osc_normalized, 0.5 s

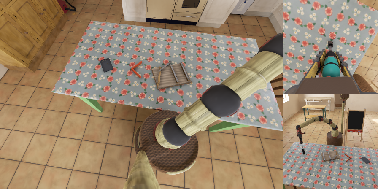R 264 -723 1036, -1 -1 -100, -100 9 1, 34. Base. Camera 30 163 1624, 38 -12 -91, -31 -95 0

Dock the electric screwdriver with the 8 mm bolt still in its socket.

[-0.004, 0.009, -0.248, 0.000, 0.000, 0.000, 1.00, 0.000, 0.000, 0.000]
